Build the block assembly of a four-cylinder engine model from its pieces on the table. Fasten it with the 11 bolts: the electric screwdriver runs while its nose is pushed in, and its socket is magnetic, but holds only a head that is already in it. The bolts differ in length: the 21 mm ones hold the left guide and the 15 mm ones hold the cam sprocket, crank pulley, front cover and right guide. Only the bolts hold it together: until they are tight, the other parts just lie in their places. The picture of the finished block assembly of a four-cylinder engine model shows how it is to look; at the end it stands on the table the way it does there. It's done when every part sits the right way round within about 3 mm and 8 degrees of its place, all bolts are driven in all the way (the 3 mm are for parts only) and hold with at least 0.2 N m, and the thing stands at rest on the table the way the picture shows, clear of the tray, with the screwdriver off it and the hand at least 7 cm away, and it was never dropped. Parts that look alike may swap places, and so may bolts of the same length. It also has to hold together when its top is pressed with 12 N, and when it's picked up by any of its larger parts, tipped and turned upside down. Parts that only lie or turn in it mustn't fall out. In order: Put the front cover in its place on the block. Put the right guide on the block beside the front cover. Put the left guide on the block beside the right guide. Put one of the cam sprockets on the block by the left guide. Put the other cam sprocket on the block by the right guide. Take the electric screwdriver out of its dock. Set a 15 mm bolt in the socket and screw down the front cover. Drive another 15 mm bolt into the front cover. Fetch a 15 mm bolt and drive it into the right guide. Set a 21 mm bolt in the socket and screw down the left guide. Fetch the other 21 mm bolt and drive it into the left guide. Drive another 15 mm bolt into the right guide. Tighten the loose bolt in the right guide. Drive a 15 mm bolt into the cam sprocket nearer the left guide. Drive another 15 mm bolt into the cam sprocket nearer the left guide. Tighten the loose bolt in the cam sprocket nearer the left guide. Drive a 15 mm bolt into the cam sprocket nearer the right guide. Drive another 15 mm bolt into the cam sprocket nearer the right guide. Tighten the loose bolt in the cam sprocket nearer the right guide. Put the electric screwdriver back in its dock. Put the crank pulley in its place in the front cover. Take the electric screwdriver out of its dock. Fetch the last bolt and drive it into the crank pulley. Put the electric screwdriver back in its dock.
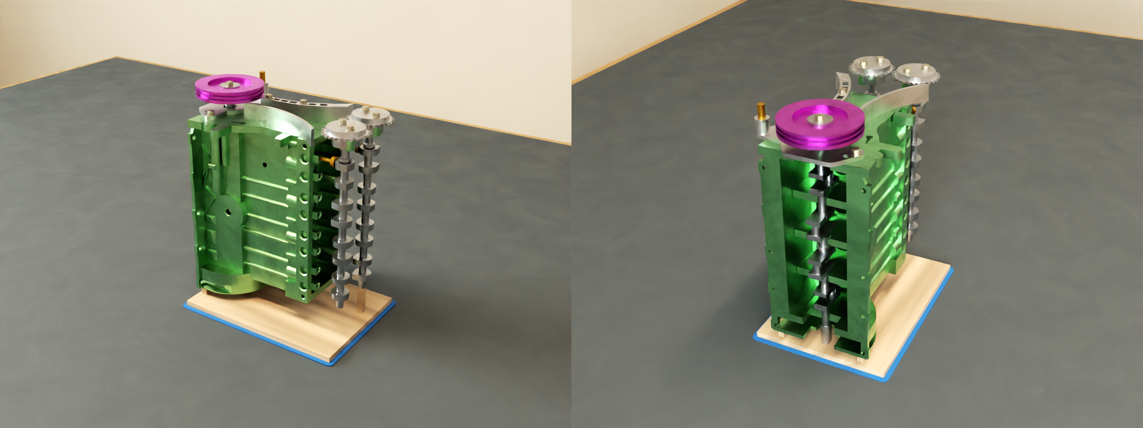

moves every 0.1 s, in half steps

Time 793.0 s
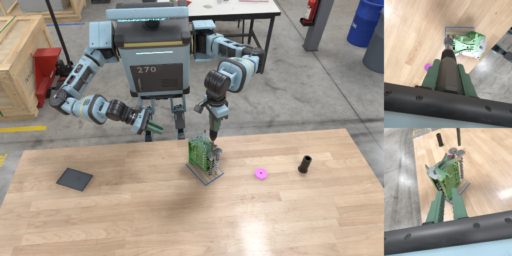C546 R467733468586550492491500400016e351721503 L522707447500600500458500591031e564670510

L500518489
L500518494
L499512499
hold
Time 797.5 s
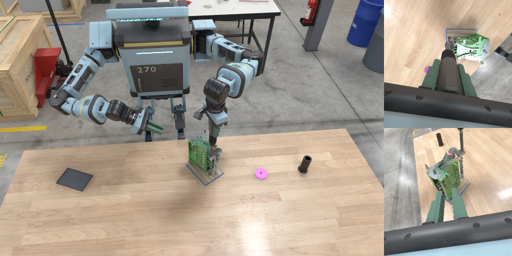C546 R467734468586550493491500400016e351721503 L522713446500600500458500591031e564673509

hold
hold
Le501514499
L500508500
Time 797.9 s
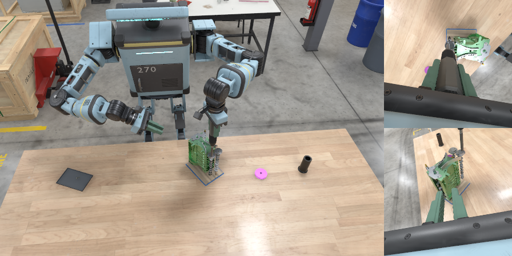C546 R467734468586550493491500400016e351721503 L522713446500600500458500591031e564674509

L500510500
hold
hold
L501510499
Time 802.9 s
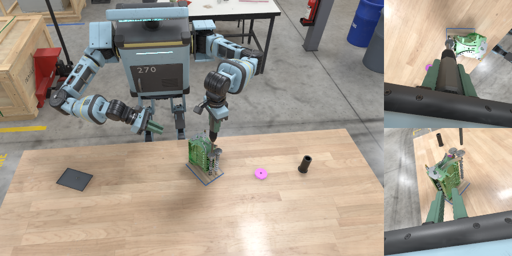C546 R467733468586550493491500400016e351721503 L522706446500600500458500591031e562672509

R500502500
L500496500
L500498500
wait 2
B500503500
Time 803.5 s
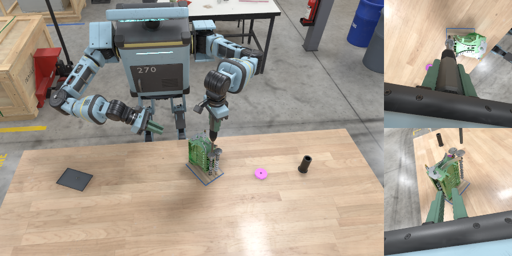C546 R467733468586550493491500400016e351721503 L522706446500600500458500591031e562671509

B500508500
B500514500
B500520500
B500525500
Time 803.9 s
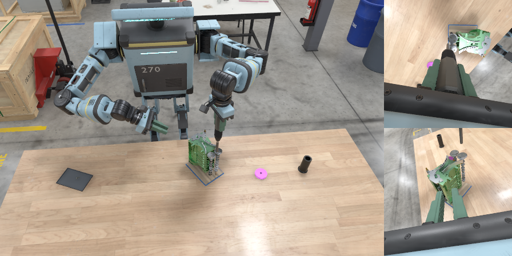C546 R474733468586550493491500400016e356721503 L529706446500600500458500591031e567671509

B500530500
B500533500
B500534500
B500535500
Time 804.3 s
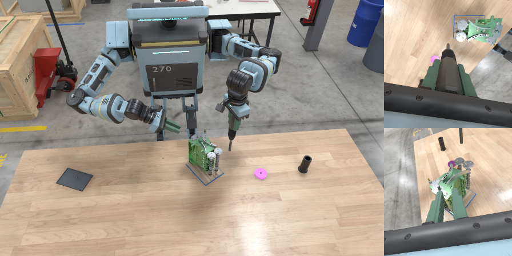C546 R487734469586550493491500400016e370721504 L541706448500600500458500591031e581671510

B500535500
B500532500
B500529500
B500525500
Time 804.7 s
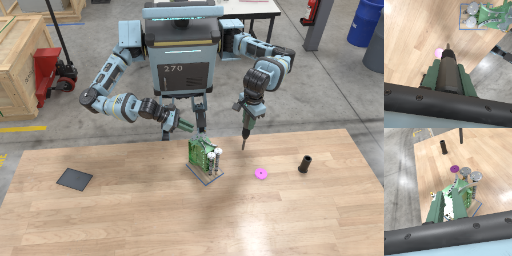C546 R502734471586550493491500400016e384721505 L557706449500600500458500591031e595671511

B500520500
B500514500
B500508500
hold
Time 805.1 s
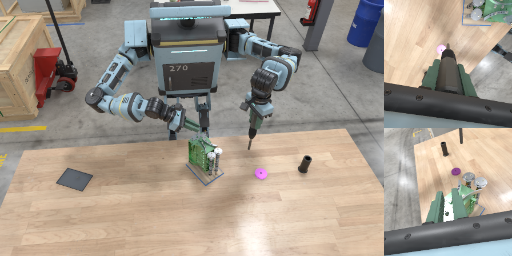C546 R508734471586550493491500400016e391721506 L562706449500600500458500591031e602671512

hold
hold
hold
hold
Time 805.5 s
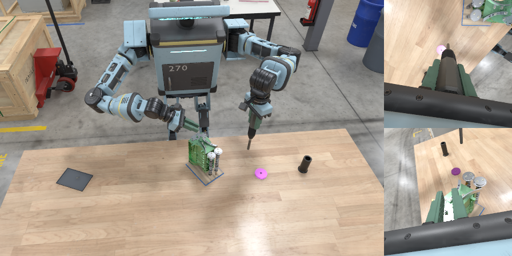C546 R507734471586550493491500400016e391721506 L562706449500600500458500591031e602671512

hold
hold
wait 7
L504500501
L514502502
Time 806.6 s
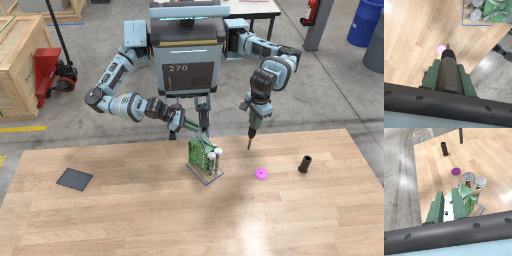C546 R507734471586550493491500400016e391721506 L562706449500600500458500591031e602671512

L530506506e520490516
L548510509
L567514513
L584522515
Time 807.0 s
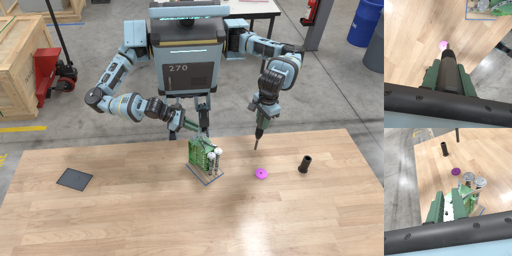C546 R507734471586550493491500400016e391721506 L572708451500600500458500591031e609671517

L593522515
L591522513
L588522514e538508538
L590522515
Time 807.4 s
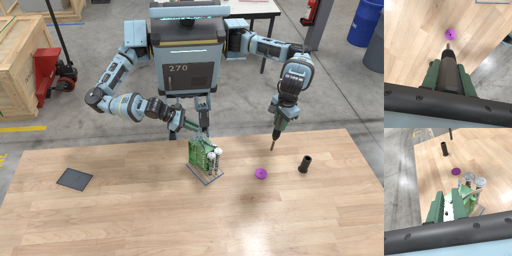C546 R507734471586550493491500400016e391721506 L589713454500600500458500591031e618675525

L591520516
L591522516
L591524513
L591524513
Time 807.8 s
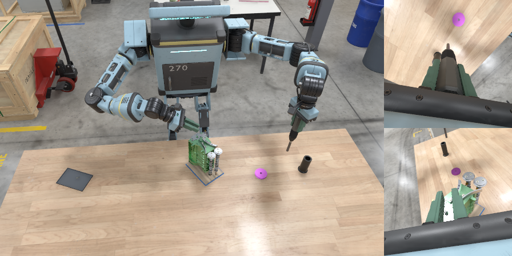C546 R507734471586550493491500400016e391721506 L612719457500600501458499591031e625678532

L588522514
L588522516
L583524517
L577528514
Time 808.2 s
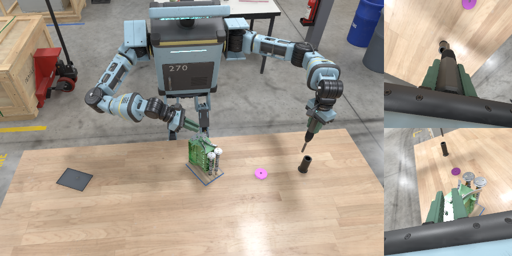C546 R507734471586550493491500400016e391721506 L631725461500600500458499591031e628680537

L560530509
L540530507
L520528505
L506522503
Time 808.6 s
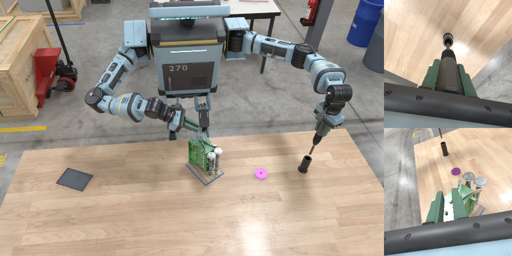C546 R507734471586550493491500400016e391721506 L640731462500600500458500591031e629683538

L500510500
L499502499
hold
hold
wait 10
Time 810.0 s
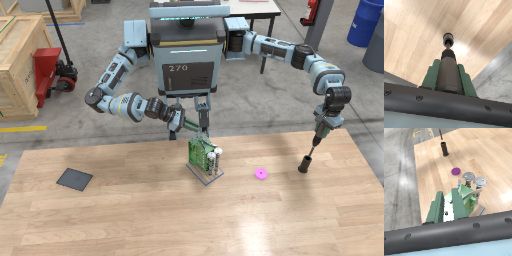C546 R507734471586550493491500400016e391721506 L641734462500600500458500591031e629684538

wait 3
L499498501
L497502500
L497510500
L497522500
L499536501
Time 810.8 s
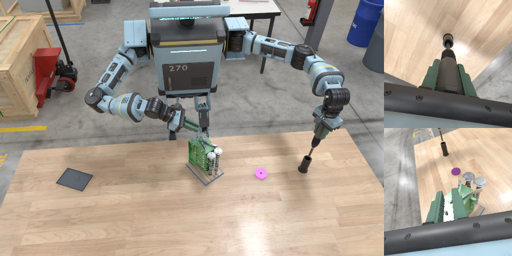C546 R507734471586550493491500400016e391721506 L640737462500600500458500591031e629685538

L499550501
L497558500e500514500
L499560499
L499552499
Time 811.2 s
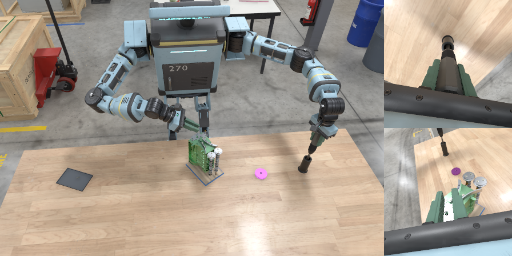C546 R507734471586550493491500400016e391721506 L640749462500600500458500591031e629688538

L500544500
L499532501
L500524503
L500518503
